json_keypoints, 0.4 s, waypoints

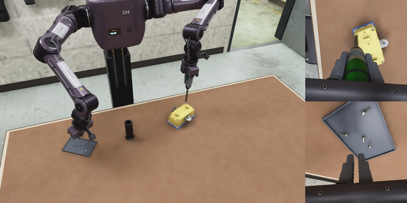R 475 -313 825, -35 -18 -92, 52 -85 -3, 8. L 413 280 962, 0 -3 -100, 100 -1 0, 29. Base. Camera 1359 -214 1736, -72 23 -65, 31 95 -1
{"right": {"points": [517.7, -290.6, 935.0, 468.3, -300.8, 825.2, 482.6, -324.5, 824.5]}, "left": {"points": [413.0, 284.1, 1081.5, 437.7, 280.1, 961.6, 388.3, 280.4, 961.6]}, "base": [0.0, 0.0, 0.000]}

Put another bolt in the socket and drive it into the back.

{"right": {"points": [524.8, -305.6, 914.6, 473.2, -317.1, 805.9, 487.1, -342.6, 805.9]}, "left": {"points": [413.0, 283.9, 1082.3, 423.0, 280.1, 962.3, 403.0, 280.2, 962.3]}, "base": [0.0, 0.1, 0.000]}
